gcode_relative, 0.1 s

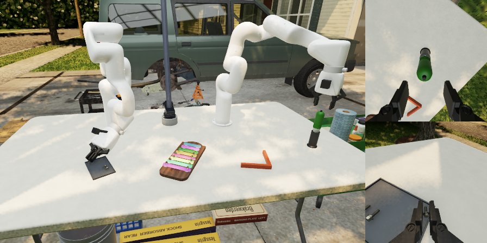R 368 -403 791, 65 -61 -45, -64 -76 12, 11. L 424 694 999, 0 0 -100, 87 50 0, 60. Camera 1308 -144 1360, -90 16 -41, 17 99 0

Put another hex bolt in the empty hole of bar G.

T1 G91 G1 X0.2 Y0.3 Z1.6 A0.0 B0.0 C0.0 S0.0
